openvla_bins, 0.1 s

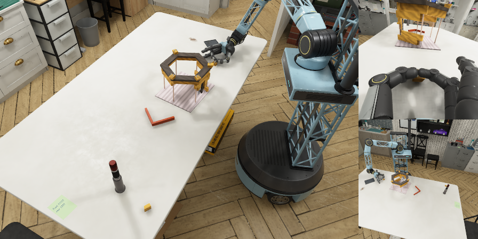R 246 -398 1898, -62 70 -34, -78 -51 36, 0, tips 0 -13 158, 30 100 174, 0 9 160, -30 101 174. Base. Camera 1154, 0 -68 -73

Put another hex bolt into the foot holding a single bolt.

128 128 128 128 128 128 2 128 128 128 128 128 128 128 128 128 128 128 128 128 128 128
